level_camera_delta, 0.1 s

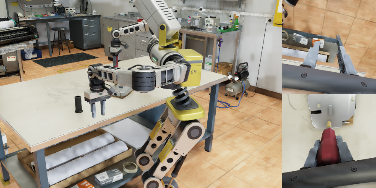R -169 519 1901, -3 100 3, -26 2 -97, 32. L -191 567 1183, -1 100 0, -75 -1 -66, 38. Base. Camera 730, 0 37 93, 100 -1 0

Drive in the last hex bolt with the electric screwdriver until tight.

R500490501499500499490 L500500500
